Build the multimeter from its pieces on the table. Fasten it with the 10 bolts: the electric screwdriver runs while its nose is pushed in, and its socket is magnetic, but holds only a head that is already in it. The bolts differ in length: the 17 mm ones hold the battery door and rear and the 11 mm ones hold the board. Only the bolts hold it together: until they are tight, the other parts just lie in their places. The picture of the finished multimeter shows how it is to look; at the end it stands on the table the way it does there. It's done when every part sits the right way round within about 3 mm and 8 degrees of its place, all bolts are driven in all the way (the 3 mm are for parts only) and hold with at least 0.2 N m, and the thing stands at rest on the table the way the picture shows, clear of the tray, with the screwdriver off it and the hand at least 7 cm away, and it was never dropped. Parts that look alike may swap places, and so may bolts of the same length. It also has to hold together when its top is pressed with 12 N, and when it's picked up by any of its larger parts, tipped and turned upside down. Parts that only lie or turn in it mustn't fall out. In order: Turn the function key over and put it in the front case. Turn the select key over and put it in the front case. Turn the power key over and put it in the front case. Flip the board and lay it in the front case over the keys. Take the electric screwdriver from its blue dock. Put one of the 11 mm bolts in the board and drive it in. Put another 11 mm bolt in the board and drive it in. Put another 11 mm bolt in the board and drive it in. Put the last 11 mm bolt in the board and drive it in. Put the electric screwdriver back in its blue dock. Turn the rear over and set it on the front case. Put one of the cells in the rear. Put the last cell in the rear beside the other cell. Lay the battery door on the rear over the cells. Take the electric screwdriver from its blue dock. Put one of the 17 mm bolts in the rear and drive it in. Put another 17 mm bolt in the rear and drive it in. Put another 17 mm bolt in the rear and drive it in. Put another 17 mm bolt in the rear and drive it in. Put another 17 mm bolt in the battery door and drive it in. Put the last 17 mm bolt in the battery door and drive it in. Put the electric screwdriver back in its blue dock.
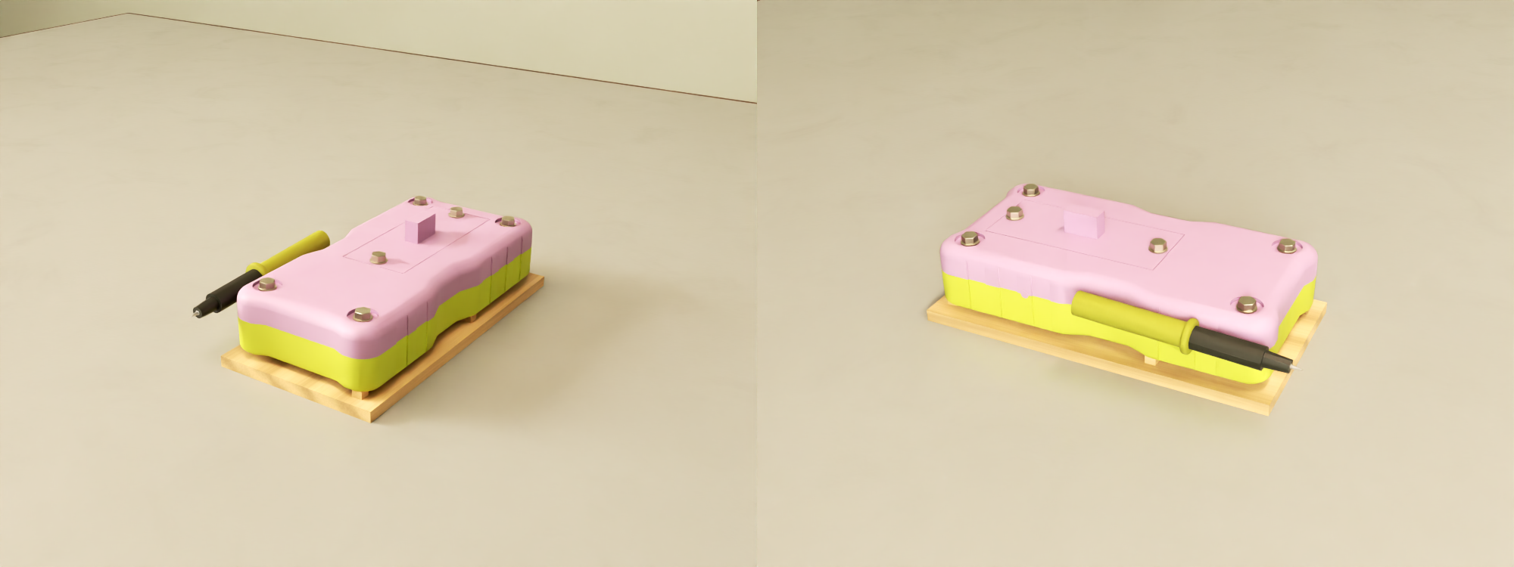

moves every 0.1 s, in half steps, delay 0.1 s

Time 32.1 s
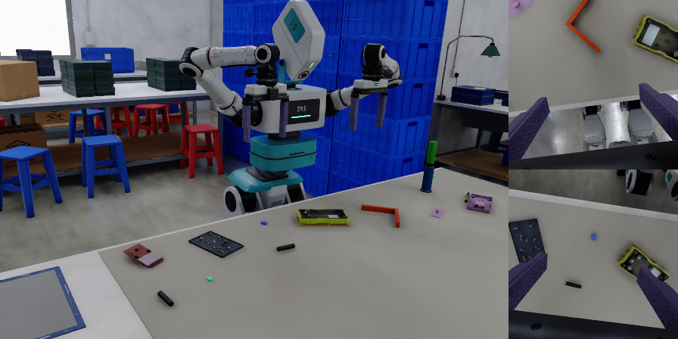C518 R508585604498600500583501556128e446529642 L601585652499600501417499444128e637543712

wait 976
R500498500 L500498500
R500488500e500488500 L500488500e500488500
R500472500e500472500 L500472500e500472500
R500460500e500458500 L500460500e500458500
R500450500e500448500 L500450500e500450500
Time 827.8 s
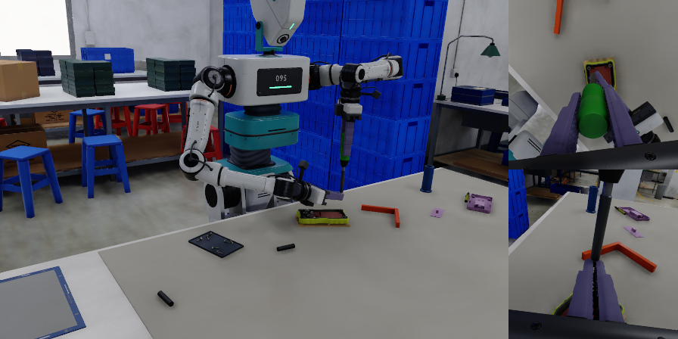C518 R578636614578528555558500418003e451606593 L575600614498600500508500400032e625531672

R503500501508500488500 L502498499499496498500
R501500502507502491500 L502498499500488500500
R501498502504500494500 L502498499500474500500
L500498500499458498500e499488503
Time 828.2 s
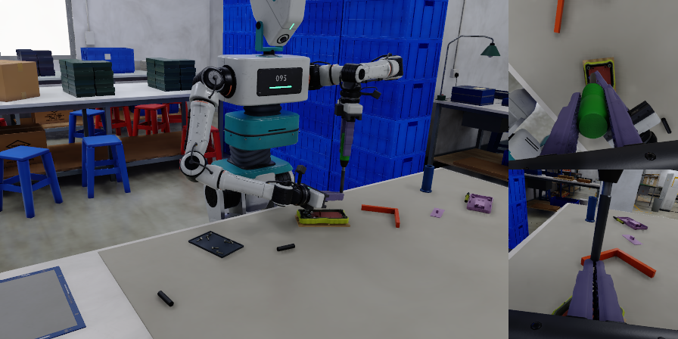C518 R578636614580520557558500418003e452609596 L575600614498600499512500401032e625531673

L500498500499446498500
L500498500499442498500
R500500500 L502498499499442498500
L502498499500440500500
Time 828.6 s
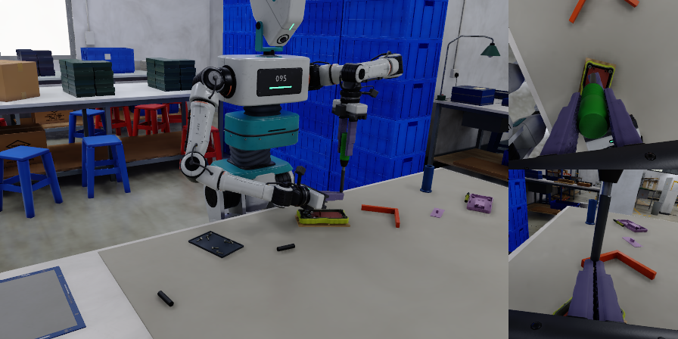C518 R578636614580518557558500419003e452609597 L576600613499600499548500412032e625530673

L500498500500440500500
R500500500 L500498500499440498500
L500498500499444498500e497486503
L500498500500452500500
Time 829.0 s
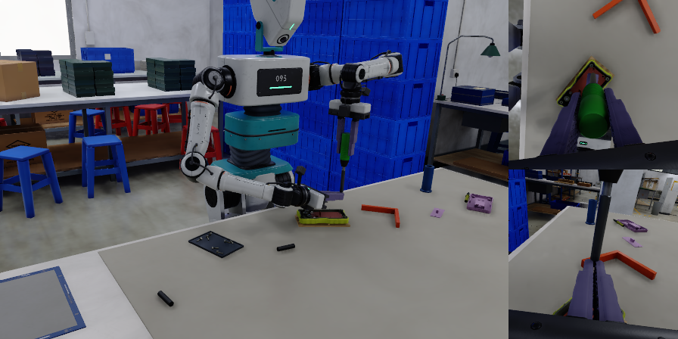C518 R578636614580518557558500419003e452609597 L577600613499600499582500443032e625528673

R500500500 L500498500500470500500
L500498500499496498500
R500500500 L500498500500512500500
R500498500 L500498500500516500500
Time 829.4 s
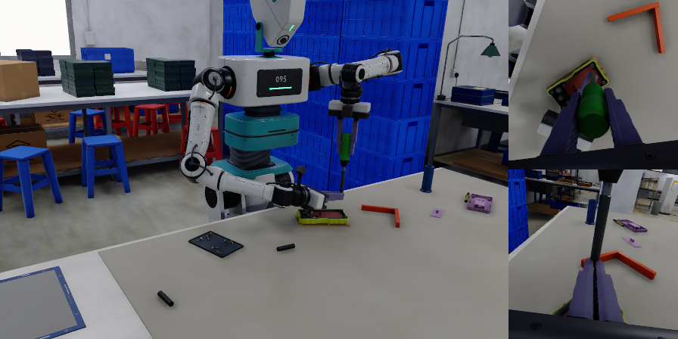C518 R578636614580518557558500419002e452610597 L577600613500600498592499462032e624527673

L500498500500512500500
hold
R498498501
hold
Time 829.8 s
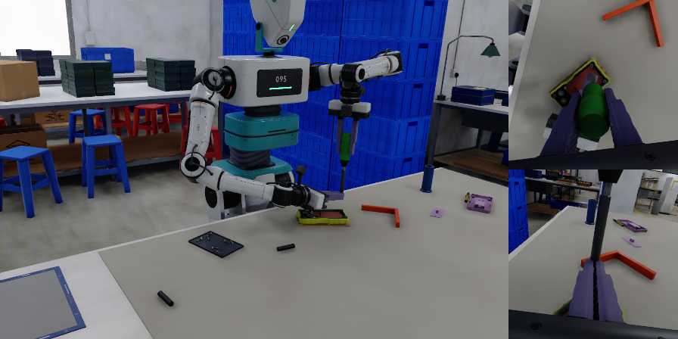C518 R578636614580519557558500419002e452610596 L577600613500600498589500455032e624527673

hold
R501498502
hold
hold
R500498500
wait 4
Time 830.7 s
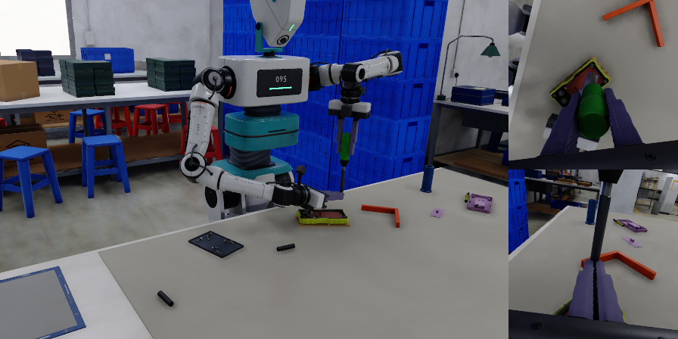C518 R578636614580519557558500419002e452609596 L577599613500600499589500455032e624527673

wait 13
R500500500500500500515
R500500500500500500512
hold
hold
hold
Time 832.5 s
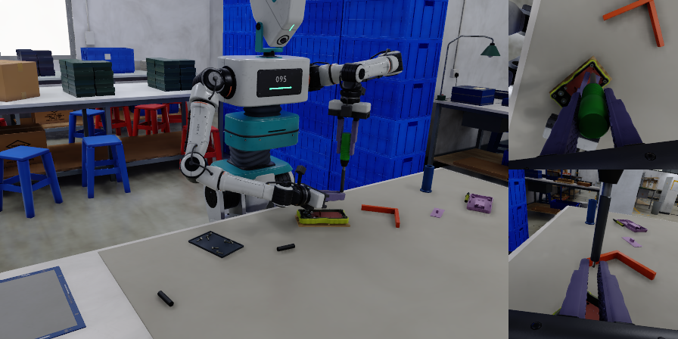C518 R578636614580519557558500419017e452609596 L577600613500600498589500454032e624527673

hold
hold
hold
hold
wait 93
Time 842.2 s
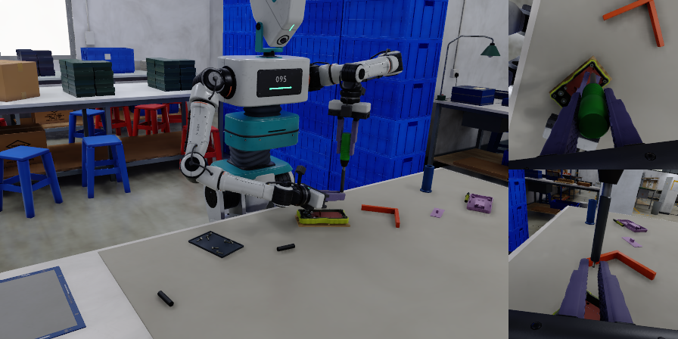C518 R578636614580519557558500419014e452610596 L577600613500600498589500454032e624527673

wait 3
R497500499
R489498493
R478498487500500500496
R464500477497494503500
R448504470493486509500 L500502500
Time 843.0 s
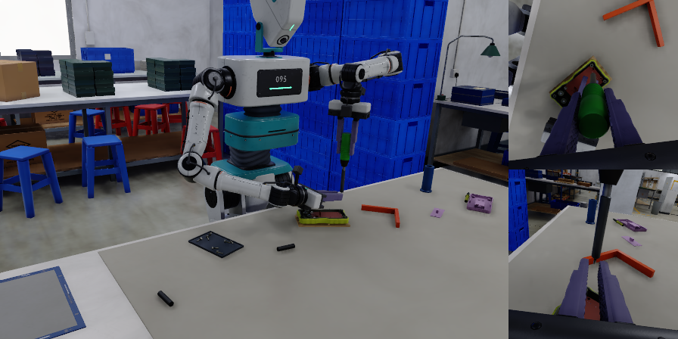C518 R574636612579519558559500419014e450609596 L577600613500600498589500454032e624527673

R431512464485474516506 L500514500
R415520461477462524500 L500526500
R407522458472454528500 L500534500
R406522454467452527500 L499540503
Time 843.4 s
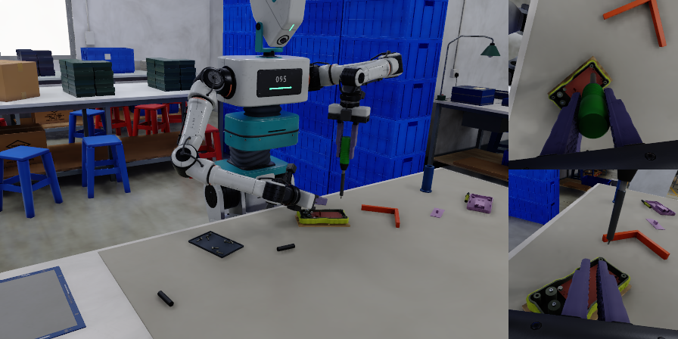C518 R559638604562538569575499434010e447601587 L577604612500600498589499455032e624529673

R405524450464452524500 L499542503
R402522449463452522500 L499540498
R403522446462452518500 L499532498
R407520445458452513500 L500522500
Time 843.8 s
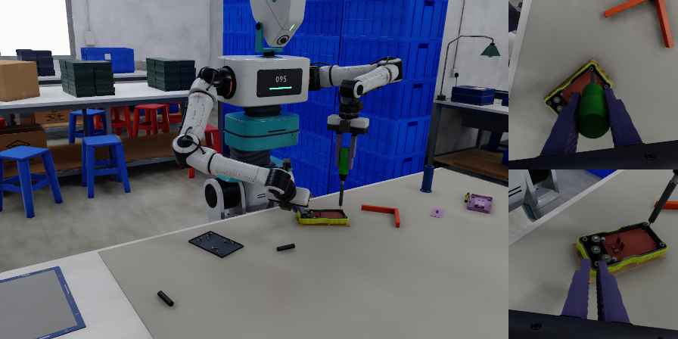C518 R538643594527564571593500464010e449590577 L577613613500600498589500455032e625534672

R407520445459452509500
R408520442458452507500 L500500500
R410520442458454503500
R414518440459454498500
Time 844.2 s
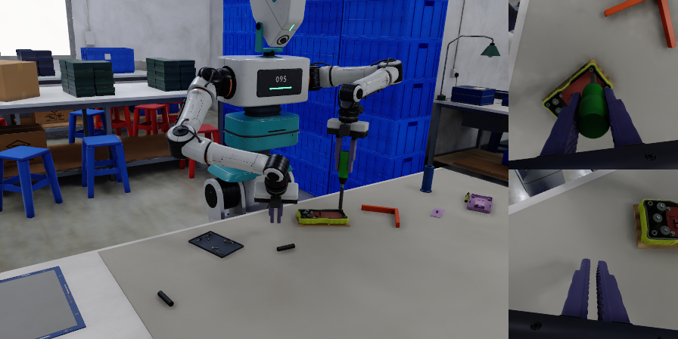C518 R518648583500585552600500499010e446581573 L577615613500600498589499455032e625535671

R416516440458452496500 L498498501
R418514439459454494500
R419514438462454489500
R423512443465456485500
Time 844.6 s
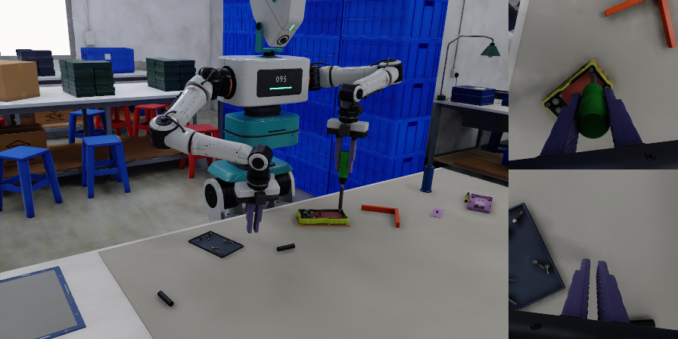C518 R498652570491597521594501534010e433575573 L577615613500600498589500455032e625535671

R441508456472464487500
R461506470481476490500
R482504485490488495500
R494500496
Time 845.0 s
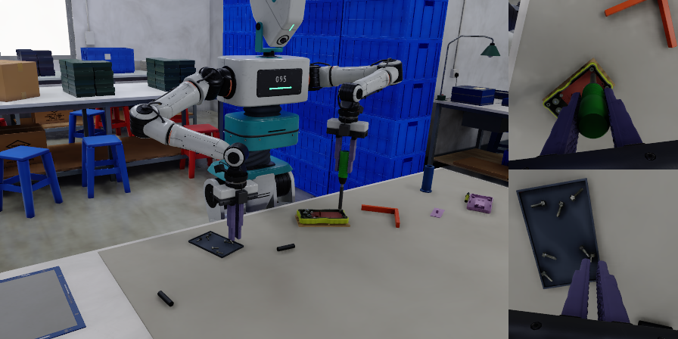C518 R486654562497600501584502555010e417568579 L577615613500600498589500455032e625535671

hold
R500500500
hold
hold
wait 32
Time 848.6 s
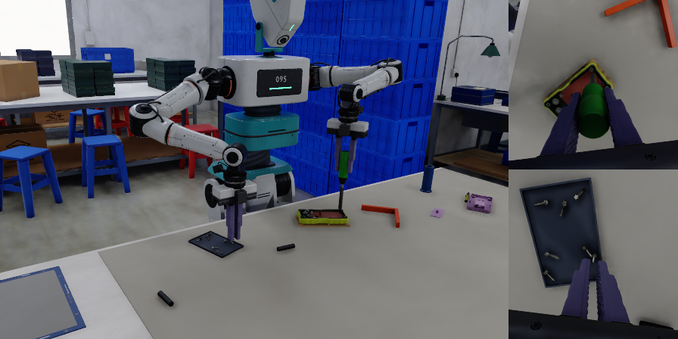C518 R486654562497600500583502555010e417567579 L577615613500600498589499455032e625535671

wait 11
L500500500
L500502500
L500504500
L500504500
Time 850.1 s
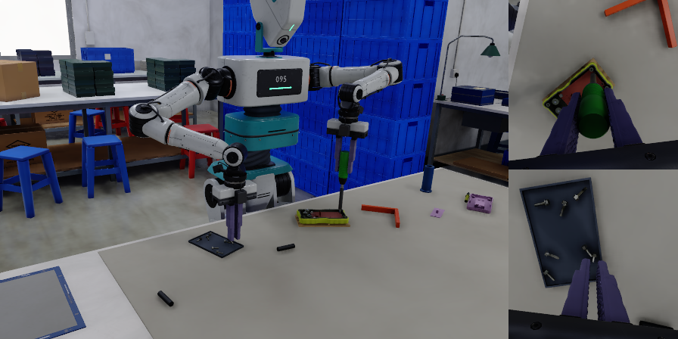C518 R486654562497600500583502555010e417567579 L577616613500600498589499455032e625535671

L500504500
L500502500
L500502500
L500502500
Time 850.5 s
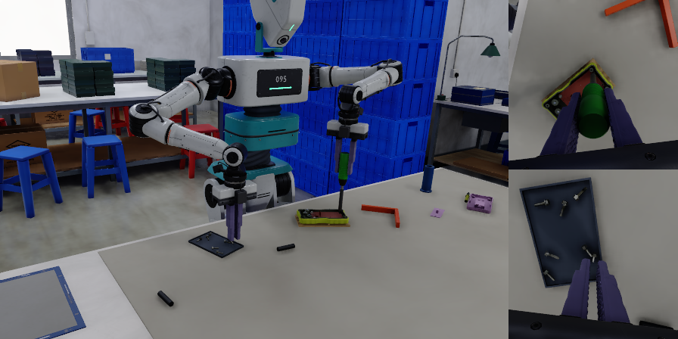C518 R486654562497600500583502555010e417567579 L577617612500600498589500455032e625536671

L500502500
hold
hold
hold
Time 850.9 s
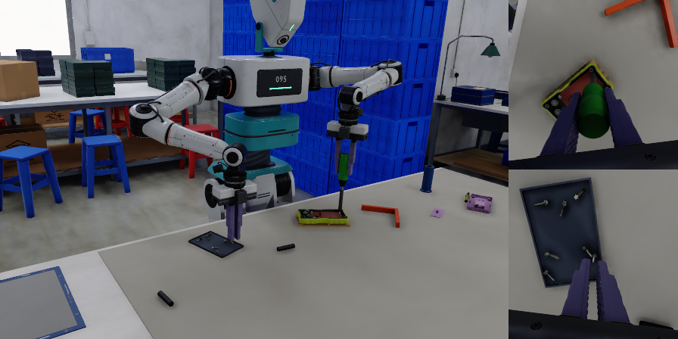C518 R486654562497600500583502555010e417567579 L577618612500600498589500455032e625536671

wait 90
R499500503500500500497
R498500505500500500497
R495502510
R493502515
R493502515500500500497
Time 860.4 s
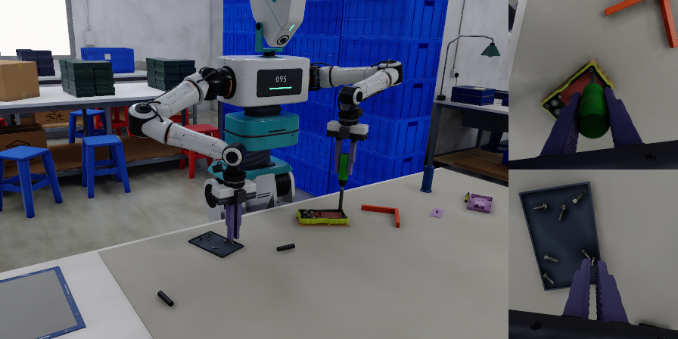C518 R485654563497600500583502555005e416567580 L577618612500600498589500455032e625536671

R495506515499500498497
R497508510
R498508505
R499508503
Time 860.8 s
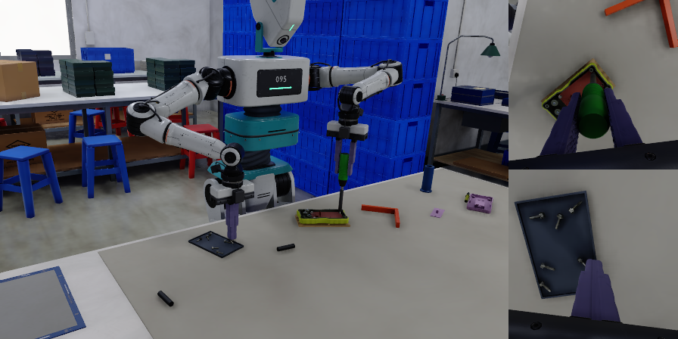C518 R484655566498600500583502555000e414567581 L577617612500600498589500455032e625536671

hold
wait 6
R500502500
R499504498
R500506500
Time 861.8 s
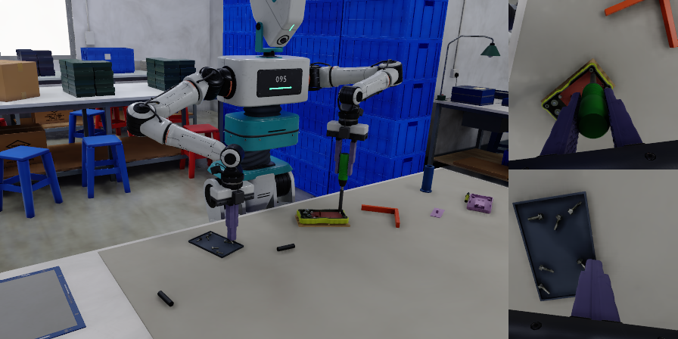C518 R484656566498600500583502555000e414567581 L577617612500600498589499455032e625536671

R500506500
R500500500
hold
hold
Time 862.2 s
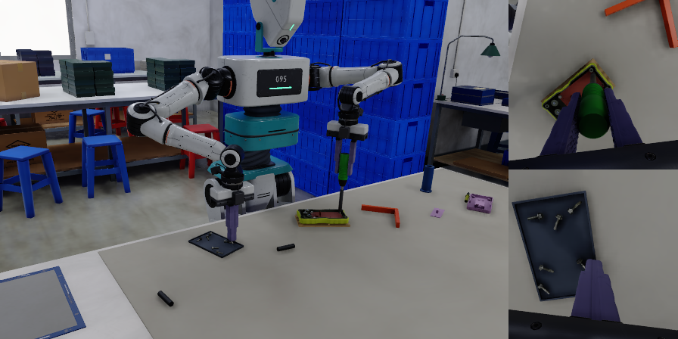C518 R484656566498600500583502555000e414567581 L577617613500600498589499455032e625536671

hold
hold
hold
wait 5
R500502500
